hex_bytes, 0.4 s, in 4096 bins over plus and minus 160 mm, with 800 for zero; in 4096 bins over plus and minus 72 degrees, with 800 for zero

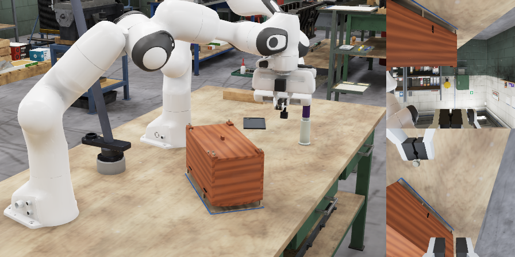R 288 490 1747, 0 100 0, 92 0 -39, 11. L 293 536 1845, -32 39 -86, 94 0 -35, 2. Camera 757, 0 32 95, 100 1 0

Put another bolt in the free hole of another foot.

7FF800800800800800DC86E5946ABC8D86D983FFFF
